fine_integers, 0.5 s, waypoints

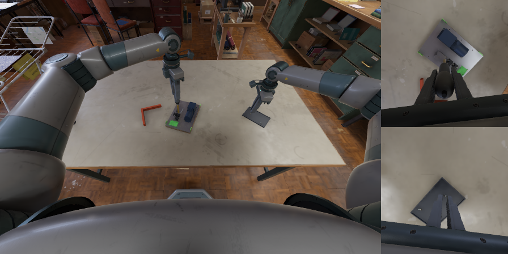R 640 -391 49, 2 0 -100, 99 -14 2, 12. L 649 71 167, -1 0 -100, -88 -48 1, 34. Base. Head -1 56. Camera 126 -2 643, 55 0 -84, -1 -100 0
64016,-39093,4894,23559,20558,209,1155,64876,7093,16668,26970,-16075,-109,3426,0,0,0,-94,9860

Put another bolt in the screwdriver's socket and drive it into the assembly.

63868,-39017,4907,27639,15482,-379,1155,64886,7114,16143,26861,-15983,103,2438,8,14,0,-114,9860
